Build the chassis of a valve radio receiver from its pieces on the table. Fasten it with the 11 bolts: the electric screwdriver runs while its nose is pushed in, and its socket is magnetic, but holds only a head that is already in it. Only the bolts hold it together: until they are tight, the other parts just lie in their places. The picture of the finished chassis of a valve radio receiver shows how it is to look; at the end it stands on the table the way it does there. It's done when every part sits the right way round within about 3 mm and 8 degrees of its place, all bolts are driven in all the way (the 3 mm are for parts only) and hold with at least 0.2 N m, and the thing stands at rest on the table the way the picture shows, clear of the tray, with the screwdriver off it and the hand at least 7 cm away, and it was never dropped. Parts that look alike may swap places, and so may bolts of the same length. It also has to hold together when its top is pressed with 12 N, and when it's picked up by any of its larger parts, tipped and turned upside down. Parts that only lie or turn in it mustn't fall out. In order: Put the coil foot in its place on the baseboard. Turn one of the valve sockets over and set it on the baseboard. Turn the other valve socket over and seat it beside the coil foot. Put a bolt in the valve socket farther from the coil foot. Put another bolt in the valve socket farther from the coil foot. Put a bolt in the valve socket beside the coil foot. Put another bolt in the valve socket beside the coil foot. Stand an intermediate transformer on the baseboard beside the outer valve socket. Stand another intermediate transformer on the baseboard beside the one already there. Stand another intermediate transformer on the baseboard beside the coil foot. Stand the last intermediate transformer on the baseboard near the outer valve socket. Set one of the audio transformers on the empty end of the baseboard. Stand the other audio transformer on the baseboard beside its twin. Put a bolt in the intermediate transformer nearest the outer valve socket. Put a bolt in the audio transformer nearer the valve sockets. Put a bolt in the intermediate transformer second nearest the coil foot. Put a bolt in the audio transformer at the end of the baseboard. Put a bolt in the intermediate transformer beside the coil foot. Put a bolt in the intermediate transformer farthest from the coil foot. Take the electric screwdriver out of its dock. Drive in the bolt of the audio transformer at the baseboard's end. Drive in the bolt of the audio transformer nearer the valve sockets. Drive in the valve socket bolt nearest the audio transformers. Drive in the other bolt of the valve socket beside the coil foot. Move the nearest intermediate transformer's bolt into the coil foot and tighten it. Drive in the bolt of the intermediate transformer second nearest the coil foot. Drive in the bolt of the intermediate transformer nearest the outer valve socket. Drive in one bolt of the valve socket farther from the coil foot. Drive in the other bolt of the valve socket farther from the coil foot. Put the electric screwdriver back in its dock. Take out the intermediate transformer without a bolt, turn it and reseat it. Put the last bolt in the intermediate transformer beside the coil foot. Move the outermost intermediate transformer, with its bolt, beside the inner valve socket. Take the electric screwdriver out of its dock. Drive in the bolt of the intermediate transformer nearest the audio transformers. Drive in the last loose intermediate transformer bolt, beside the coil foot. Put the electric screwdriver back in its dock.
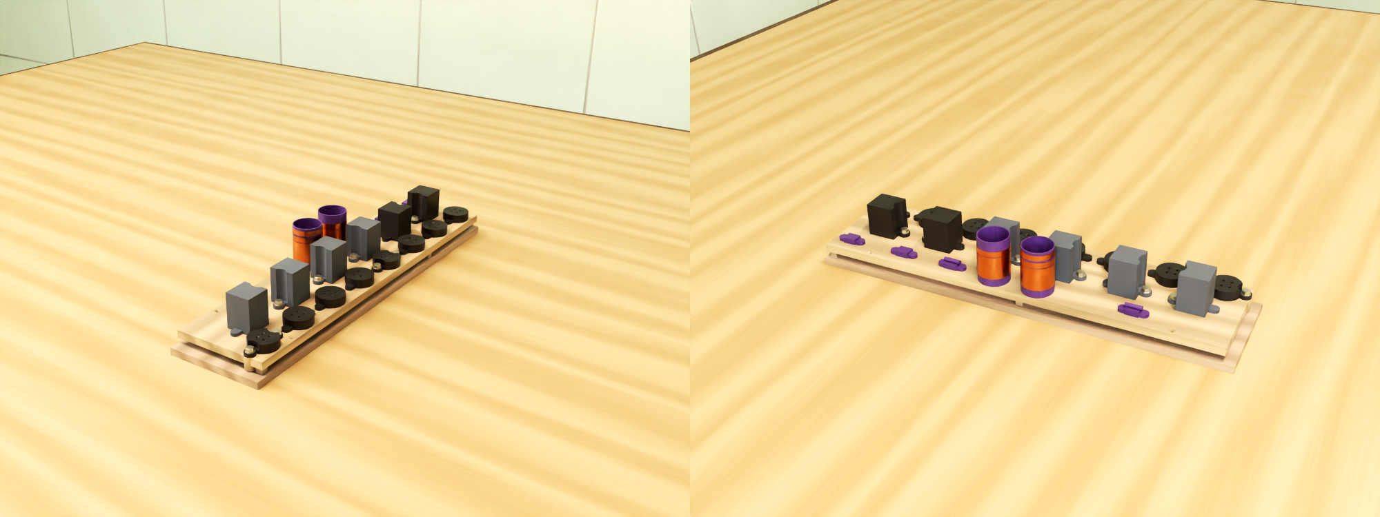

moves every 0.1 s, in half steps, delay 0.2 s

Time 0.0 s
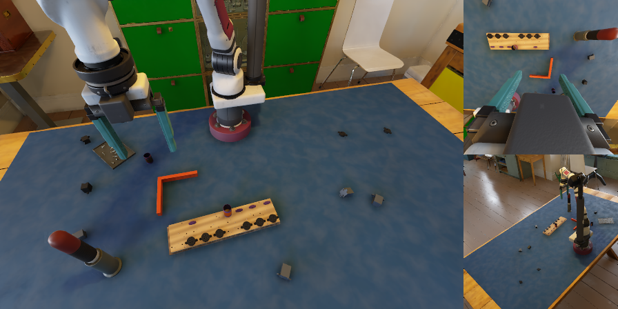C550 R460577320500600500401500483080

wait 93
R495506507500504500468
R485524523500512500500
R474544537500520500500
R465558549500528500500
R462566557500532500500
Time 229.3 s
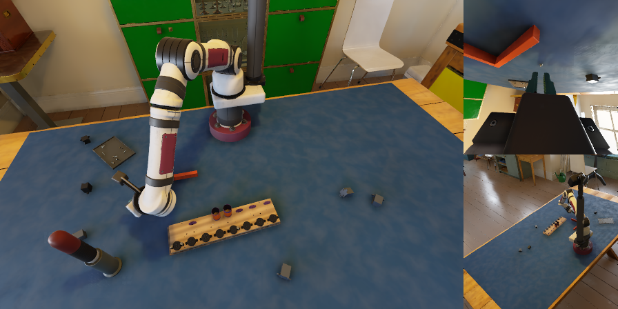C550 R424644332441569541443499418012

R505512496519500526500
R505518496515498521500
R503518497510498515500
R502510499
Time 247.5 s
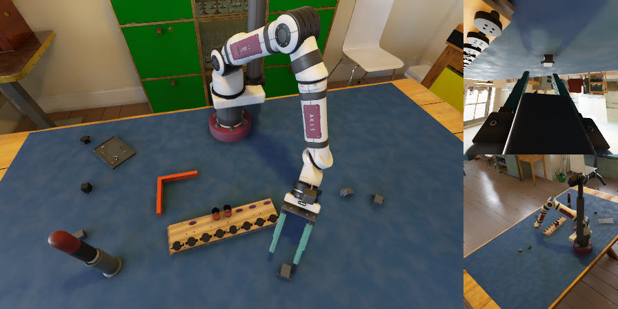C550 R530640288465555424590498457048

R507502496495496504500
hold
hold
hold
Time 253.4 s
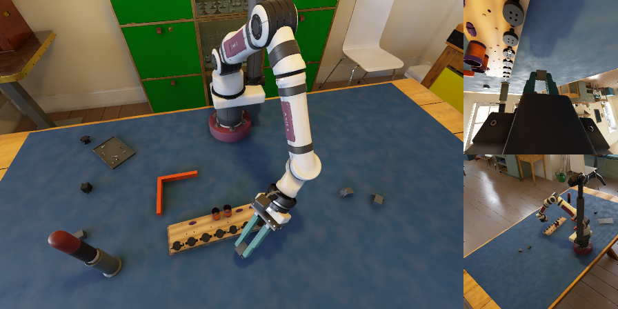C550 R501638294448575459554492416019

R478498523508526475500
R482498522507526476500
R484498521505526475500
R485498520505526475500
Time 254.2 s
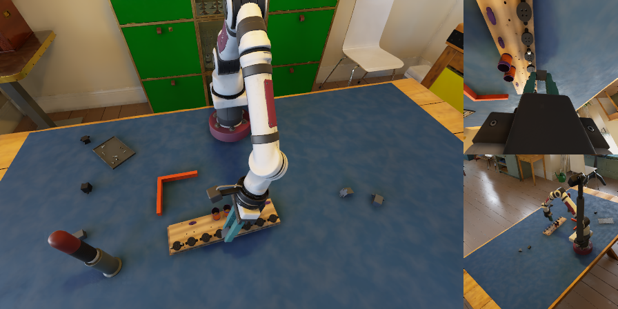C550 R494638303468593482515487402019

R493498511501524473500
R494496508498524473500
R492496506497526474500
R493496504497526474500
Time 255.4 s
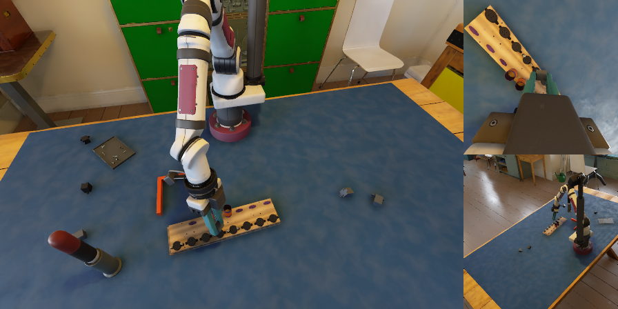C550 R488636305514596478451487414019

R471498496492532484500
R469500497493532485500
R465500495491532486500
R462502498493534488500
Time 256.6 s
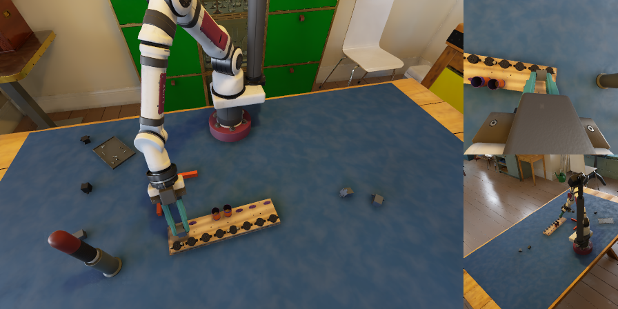C550 R463641305514586451404500471019

R500518503
hold
hold
hold
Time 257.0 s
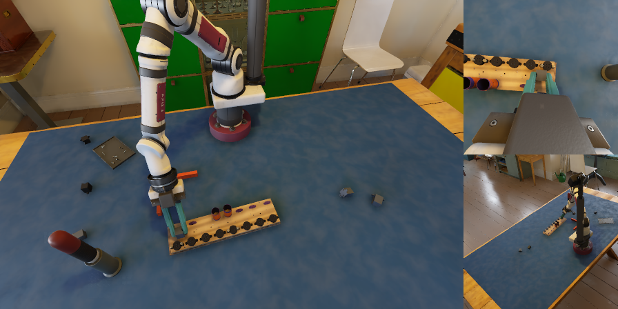C550 R462645305513587452403500474019

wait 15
R500502500
R499504498
R499504498
R500506500
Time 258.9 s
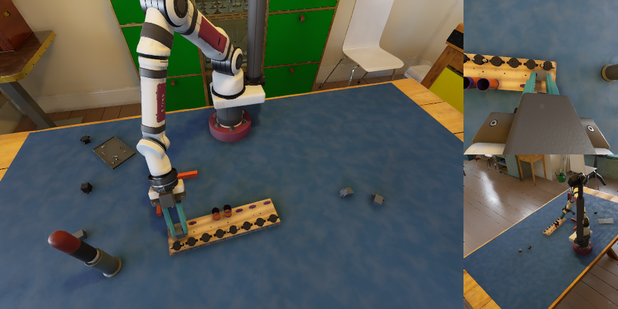C550 R462645305513587452403500474019

R500506500
R500506500
R500506500
hold
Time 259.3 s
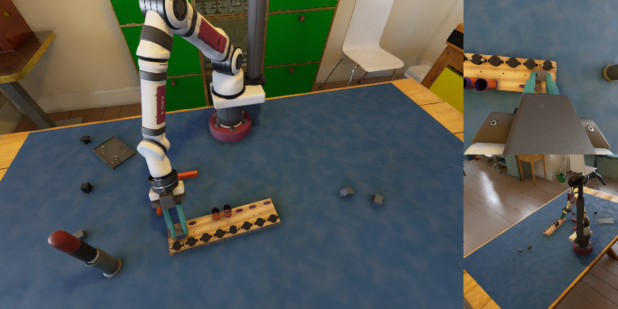C550 R462646305513587452403500474019

hold
hold
hold
hold
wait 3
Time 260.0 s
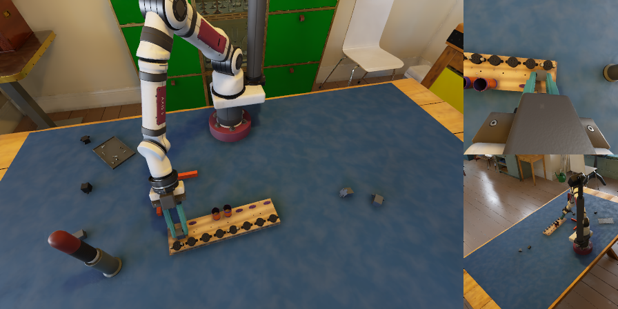C550 R462646305513587452403500474019

hold
hold
hold
hold
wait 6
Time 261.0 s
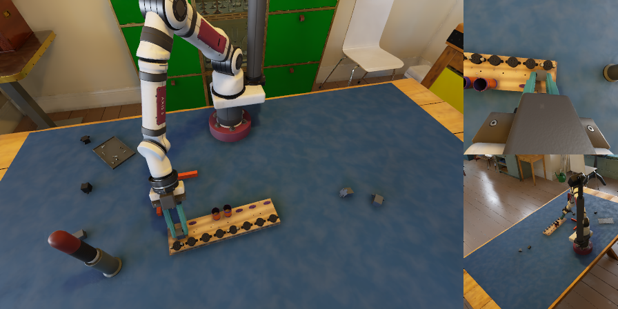C550 R462646305513587452403500474019

hold
hold
hold
hold
hold
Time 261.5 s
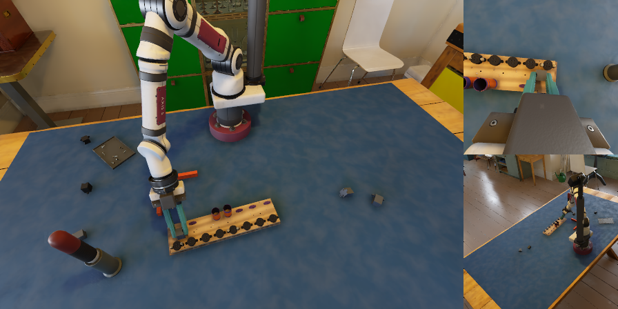C550 R462646305513587452403500474019

hold
hold
hold
hold
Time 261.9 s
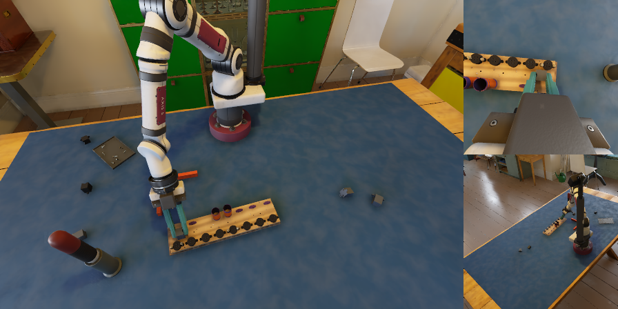C550 R462646305513587452403500474019

hold
hold
hold
hold
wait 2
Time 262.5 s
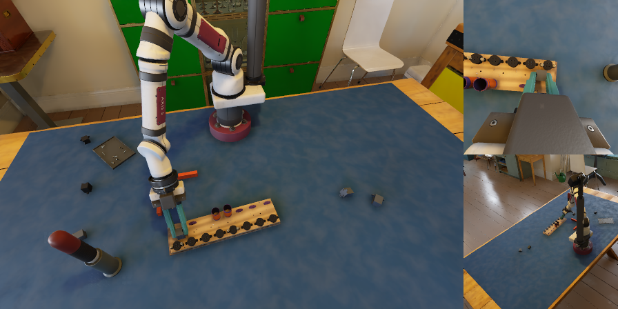C550 R462646305513587452403500474019

hold
R500504500500500500514
R500504500500500500510
hold
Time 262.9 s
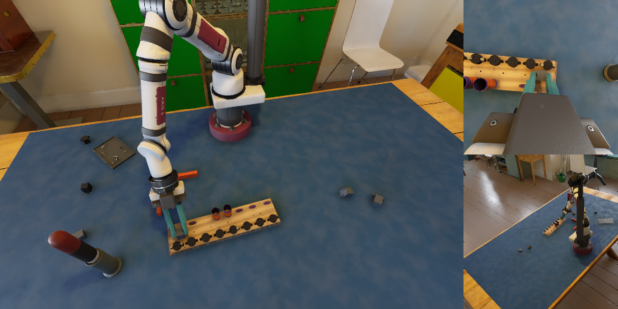C550 R462646305513587452403500474019

hold
R500498500
R502482499
R502462499
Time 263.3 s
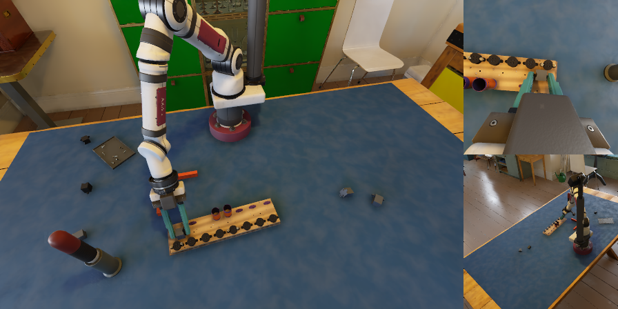C550 R462647305513587452403500474029

R500452500
R503450500
R525460492501492502500
R554472484503480503518
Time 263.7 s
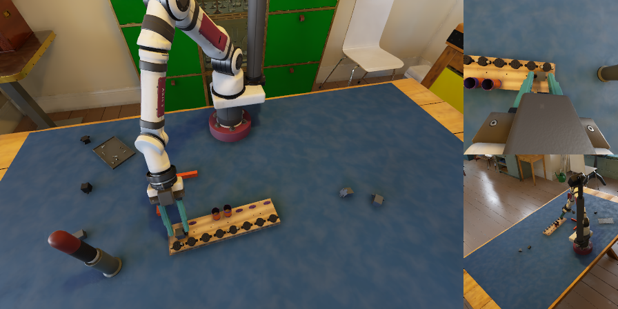C550 R463640305513587452403500474029

R580484481504470505500
R594494482504466505500
R598498484502464506500
R602500489502464506500
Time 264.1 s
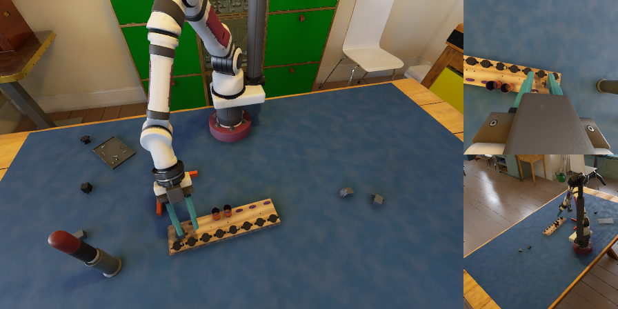C550 R473634303516588455408498462030

R603502493504464505500
R603504496504464505500
R602506501504464505500
R603508506504464505500
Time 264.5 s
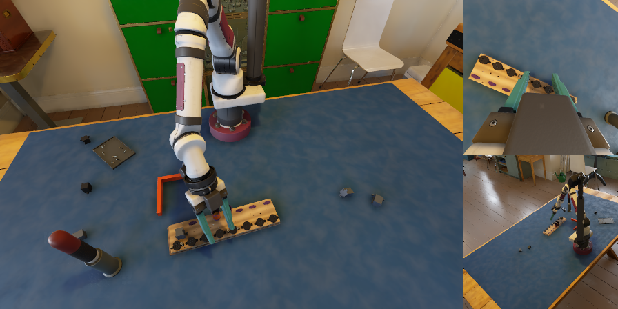C550 R494634300522590463421494439047

R603508511504464505500
R601506515504464505500
R602506520504462505500
R601508525504462505500
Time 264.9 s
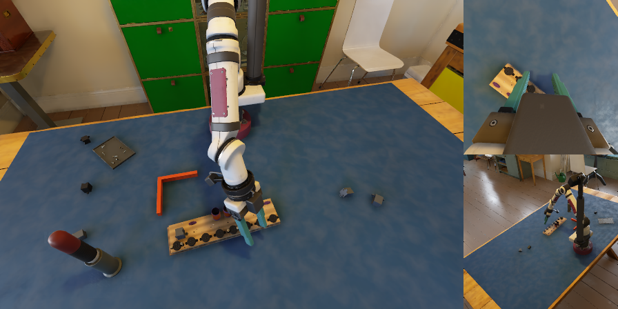C550 R516635301526592472440493421047

R602508530504464505500
R602506533504464505500
R599506538503464503500
R595506546504464502500
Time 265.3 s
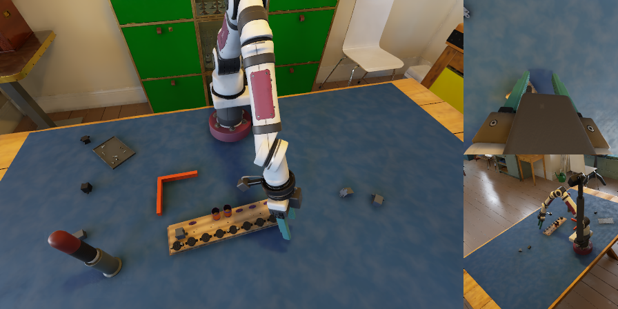C550 R538637307527594482463493407047

R592508551505464503500
R590510553505464506500
R587510558504464505500
R583512563505464503500
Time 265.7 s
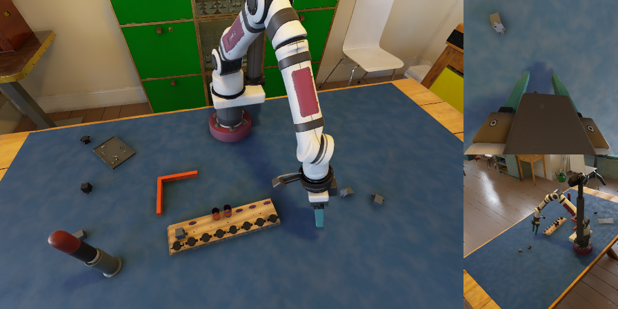C550 R558638316527596492489495401047

R583510566505464503500
R579510567504466505500
R563508557505472503500
R546506543504478502500
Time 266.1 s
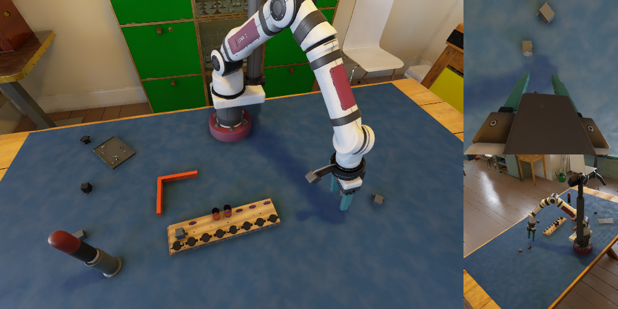C550 R578641331522598502519498402047

R526506525503488500500
R510502510502496499500
hold
hold
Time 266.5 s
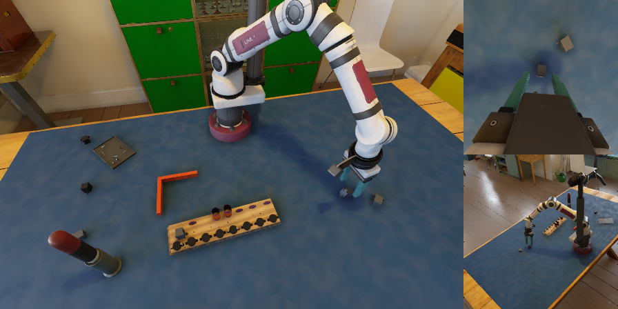C550 R586642338519598506531500405047

hold
hold
hold
hold
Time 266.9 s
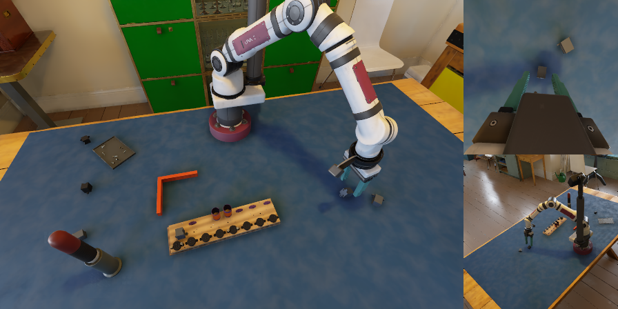C550 R586642338520598507531500405047

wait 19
R500502500500500503486
R504502499498504510500
R506506498494508515500
R504512499494508515500
R503518500497506513500
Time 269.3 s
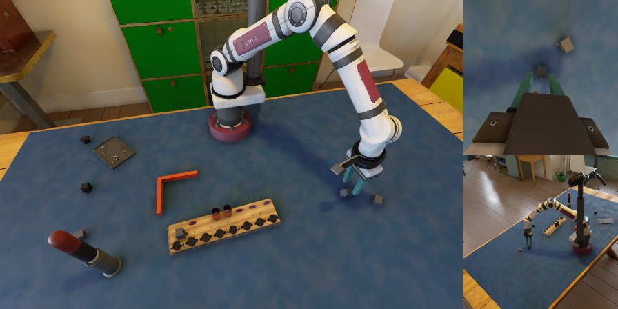C550 R587642338515599505530501404033

R502528499498504507500
R503534500
R503534500
R503528500
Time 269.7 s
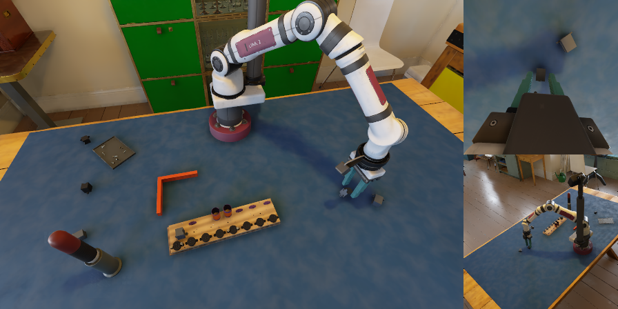C550 R587647338508600503526501403033

R500516500
R500506500
hold
R500500500500500500466
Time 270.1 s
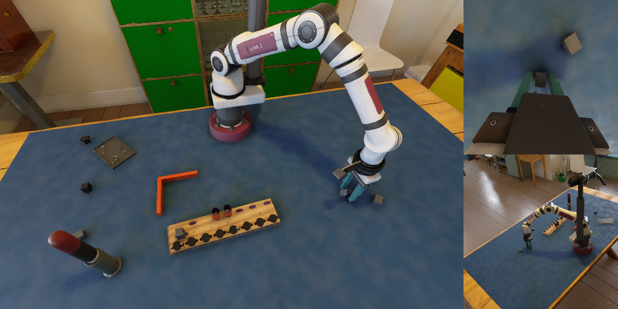C550 R588652338508600502526500403033

hold
hold
hold
hold
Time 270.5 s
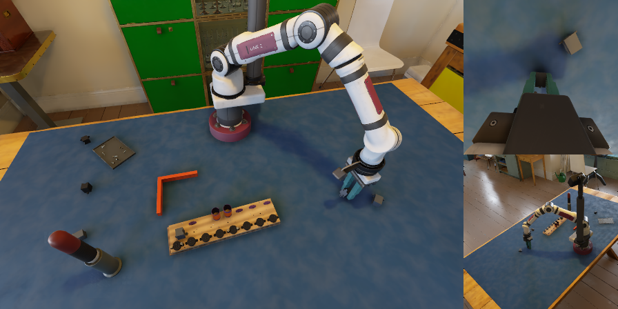C550 R588652338508600502526500403020

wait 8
R500498500
R496486501500496500500
R493474501500490500500
R486478501500482500500
R478490502500476500500
R476500502500474500500
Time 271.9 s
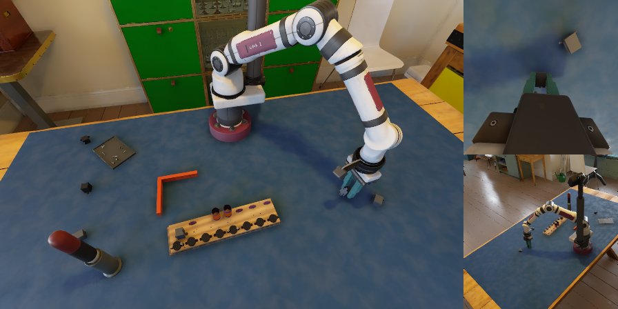C550 R587649338508600503529500404020

R478506502501476502500
R484510503501482502500
R488514502500490500500
R496516501
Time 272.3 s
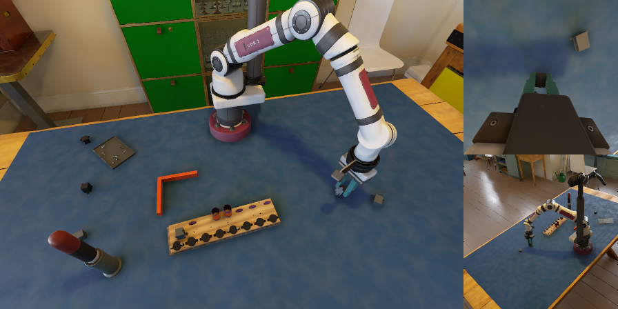C550 R582649339507600505547501412020

R498516501
hold
R500502500
hold
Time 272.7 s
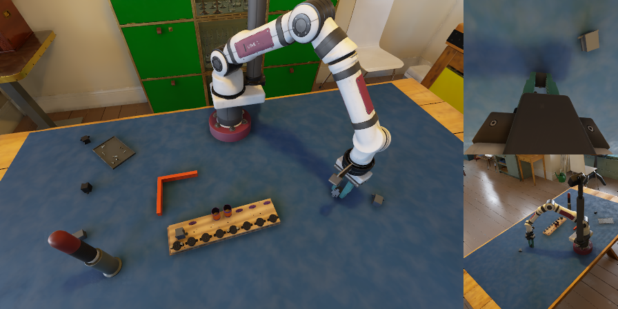C550 R581652339507600505550500413020

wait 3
R500500500500498500515
R500500500500498500514
hold
hold
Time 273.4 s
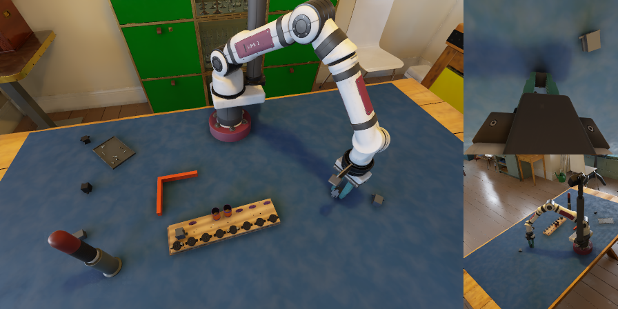C550 R581652339507600505550500414020

hold
R500486500
R500468500
R500458500498500501500
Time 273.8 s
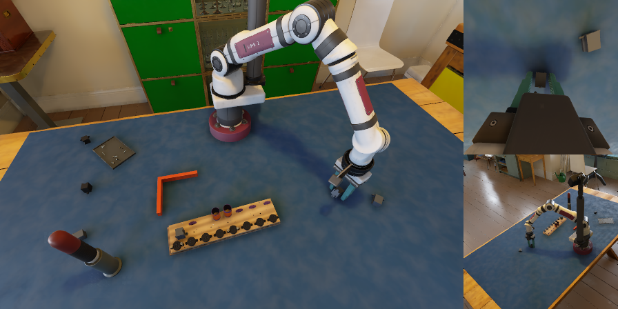C550 R581652339507600505550500414034

R502456499498500504500
R501466502495500512500
R503480503489500522500
R504490502484500528500
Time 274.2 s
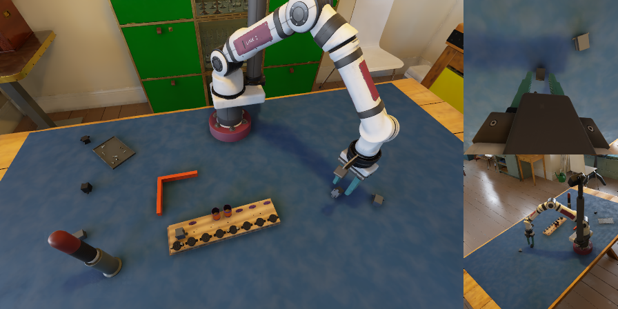C550 R581643339505600503550500414034

R504494502483500530500
R504494502483500530500
R504496502483500530500
R505496503480500529500
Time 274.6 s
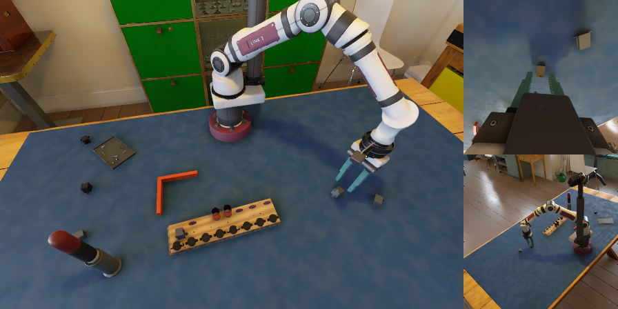C550 R581641339485599492550501413034

R505496503480500529500
R505494503481500531500
R507494502483500530500
R507496502483500530500
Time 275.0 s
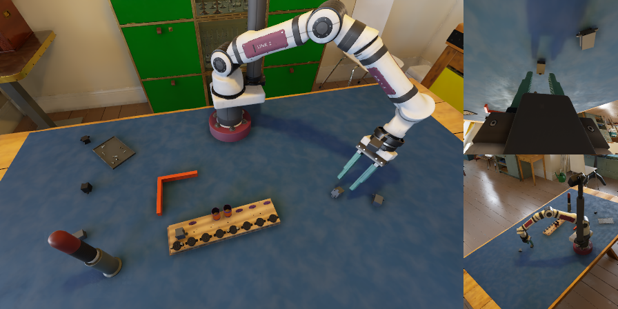C550 R583639340464591479550500413034

R505498503481498531500
R504498505481498531500
R504498505483500530500
R504500502483500530500
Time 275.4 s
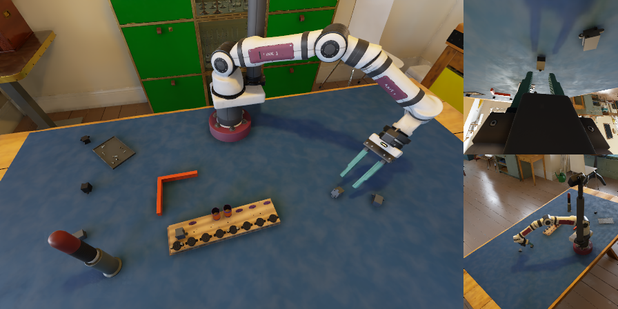C550 R584638341445577468550500414034

R503502500484500528500
R497512500488500520500
R489526496495500509500
R489522496499498506500
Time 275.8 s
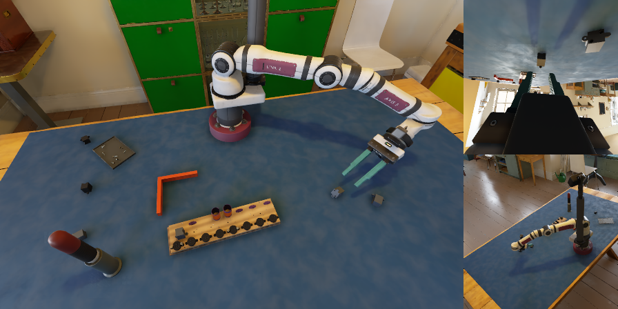C550 R584639341430559460550499413034

hold
hold
R502500499500500500500
hold
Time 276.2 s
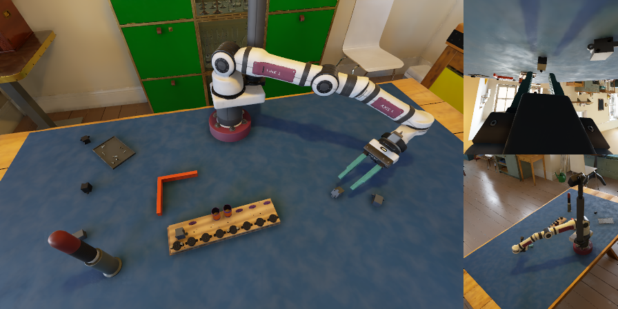C550 R583642341429557459550500414034

hold
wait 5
R496506498
R491518495
R489526493
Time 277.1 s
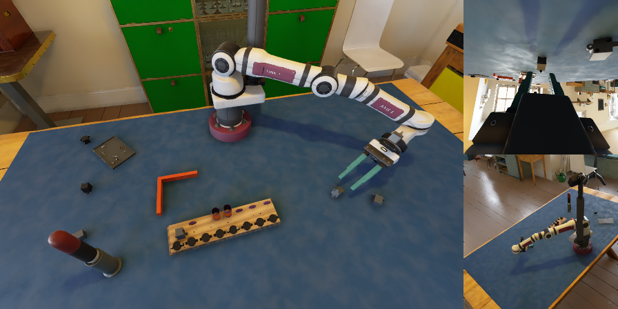C550 R583642340429557459550500414034

R490530490
R490530490
R487526490
R489520493
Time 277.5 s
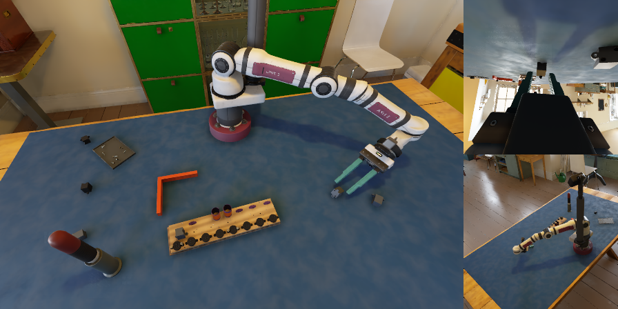C550 R581646339429557459550500413034

hold
hold
hold
R502500499500500500466
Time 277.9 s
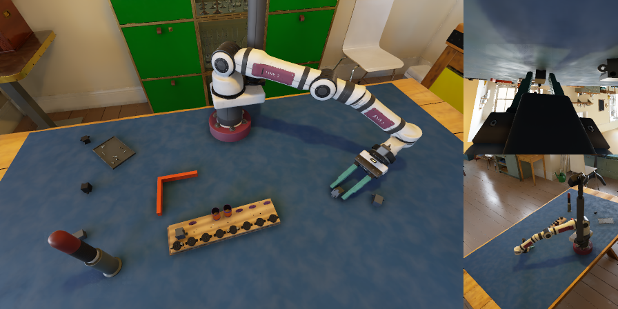C550 R579651338429557459550500413034

hold
hold
hold
hold
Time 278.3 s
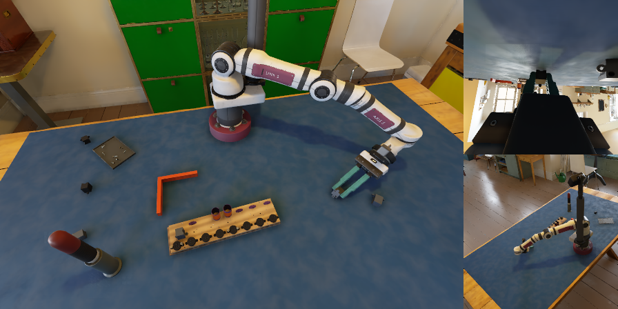C550 R579651338429557459550500413020

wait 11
R497494500499502498500
R492476494495504497500
R484468487491510495500
R475472479484516490500
R468482474479522487500
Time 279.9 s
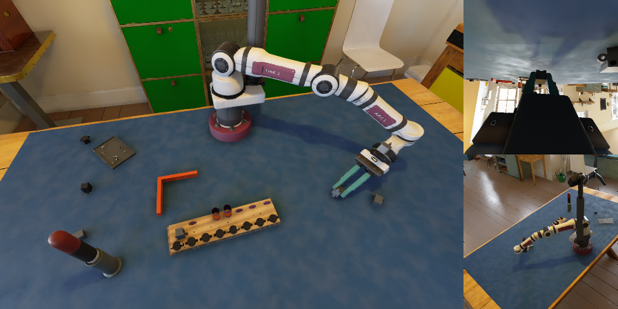C550 R578647336429557459548497413020

R467488473476524486500
R464490472474522485500
R464490472474522485500
R466490474476524486500
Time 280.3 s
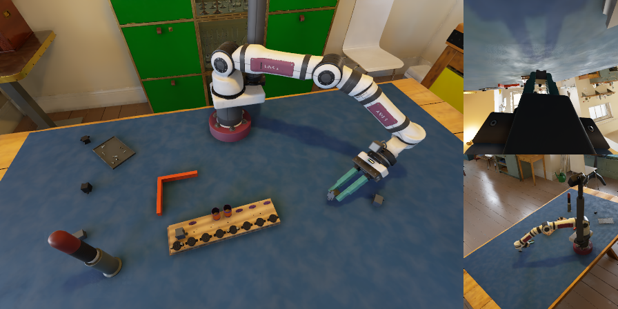C550 R570644330429558461531475408020

R464492475476524486500
R464492475474522488500
R463492474474522488500
R462492476476524486500
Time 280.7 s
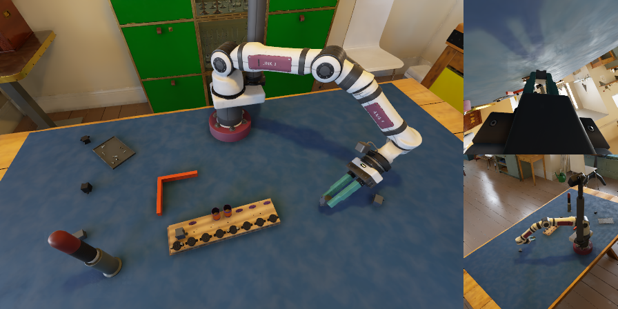C550 R564642325428558462513458410020

R461494478476524486500
R461494478477522488500
R459494479475522489500
R459496482474524488500
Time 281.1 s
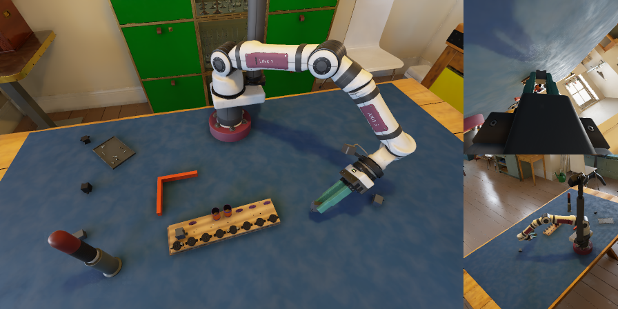C550 R555641320428559464493442419020

R461496481474524488500
R461496478476524486500
R459496482474524488500
R458496483475524489500
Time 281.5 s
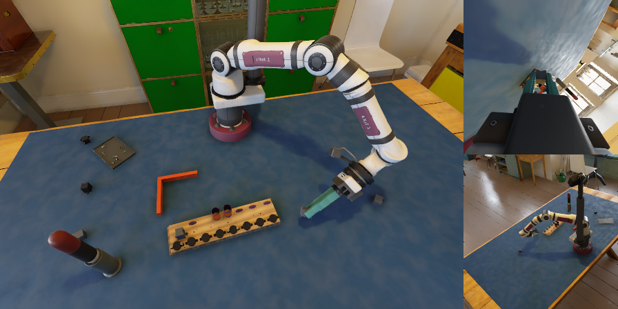C550 R546640315427559466472428436020

R459496485475522489500
R460494486474522488500
R459494487474524488500
R459496487475524489500
